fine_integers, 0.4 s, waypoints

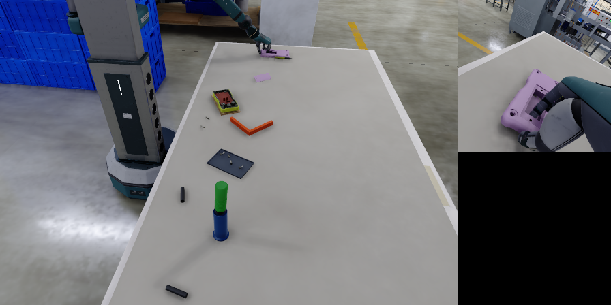R 348 -694 778, 28 0 -96, 1 -100 0, 12, tips 15 27 124, 16 64 126, 6 45 63. Base. Camera -1453 -726 1551, 74 10 -66, 13 -99 0
34793,-69377,77800,31071,97,4388,1214,1473,2748,12404,1578,6405,12568,634,4519,6254,0,0,0

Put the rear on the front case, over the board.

35811,-69478,77764,30372,-2021,6511,0,1619,4060,12085,1758,5072,12162,631,4491,6316,12,0,1
